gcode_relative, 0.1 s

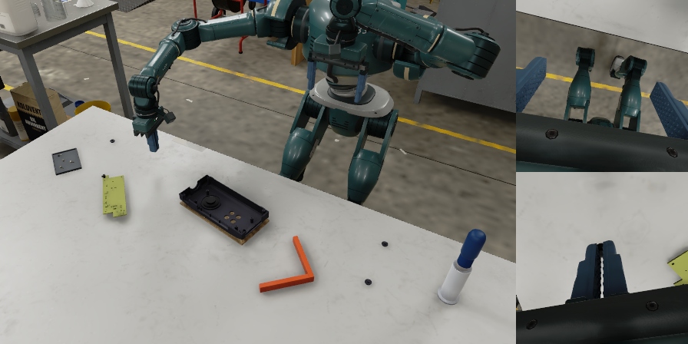R 528 -407 68, 0 0 -100, 97 25 0, 5. L 403 107 350, 0 0 -100, 0 -100 0, 110. Base. Camera 1278 413 854, -66 -39 -64, -51 86 0

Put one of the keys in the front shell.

T1 G91 G1 X0.0 Y0.0 Z0.0 A0.0 B0.0 C0.0 S0.0
M100 (base) 2.4 -2.4 0.0
